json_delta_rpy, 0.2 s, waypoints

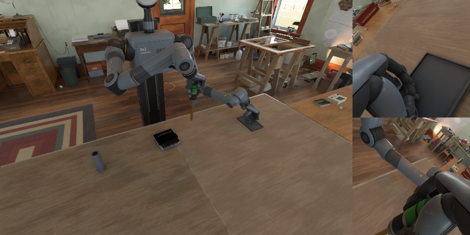R 506 83 297, 0 0 -100, -38 93 0, 27, tips 17 16 124, 25 60 125, 6 59 125, -14 43 56. L 531 504 2, 0 -1 -100, -39 -92 1, 0, tips 17 -39 106, 24 -51 109, 6 -44 65, -13 -42 58. Base. Camera 1181 -288 722, -74 30 -60, 38 92 -2

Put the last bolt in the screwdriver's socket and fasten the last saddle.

{"right": {"position": {"x": 0.5, "y": -0.2, "z": 1.4}, "rotation": {"roll": 0.1, "pitch": 0.0, "yaw": -0.1}, "grip": 0.13, "thumb": {"thumb_x": 2.6, "thumb_y": 30.5, "thumb_z": -7.3}, "index": {"index_x": -1.0, "index_y": -15.0, "index_z": -5.2}, "middle": {"middle_x": 0.0, "middle_y": -13.9, "middle_z": -6.5}, "ring": {"ring_x": 0.1, "ring_y": 0.0, "ring_z": -0.1}}, "left": {"position": {"x": 0.5, "y": -0.1, "z": -0.2}, "rotation": {"roll": 0.1, "pitch": 0.0, "yaw": -0.2}, "thumb": {"thumb_x": 1.4, "thumb_y": -3.9, "thumb_z": -1.8}, "index": {"index_x": 0.0, "index_y": 4.0, "index_z": -2.3}, "middle": {"middle_x": 0.0, "middle_y": 0.0, "middle_z": -0.2}, "ring": {"ring_x": 0.2, "ring_y": 1.1, "ring_z": 0.8}}, "base": {"forward": 0.1, "left": -0.1, "turn_left": 0.0}}
